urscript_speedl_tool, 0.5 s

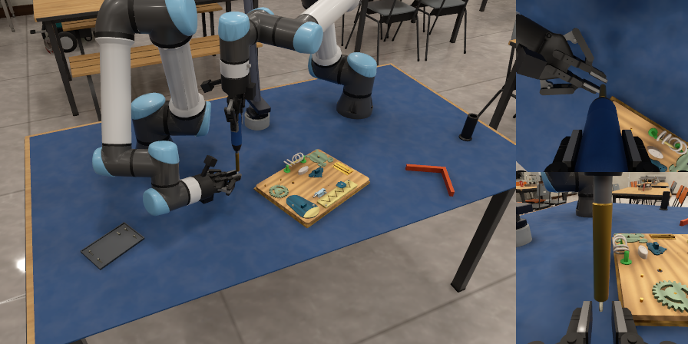R -75 847 1028, 71 23 67, 69 -1 -72, 16. L -58 652 1042, 0 100 0, 25 0 97, 32. Camera 925, 0 63 78, 100 -1 0

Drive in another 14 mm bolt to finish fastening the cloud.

speedl(in_tool([-0.009, -0.003, -0.120, -0.12, -0.17, 0.19]), a=5) # right
rq_move(228) # right
speedl(in_tool([-0.107, 0.062, -0.030, 0.00, 0.00, -0.29]), a=5) # left
rq_move(255) # left
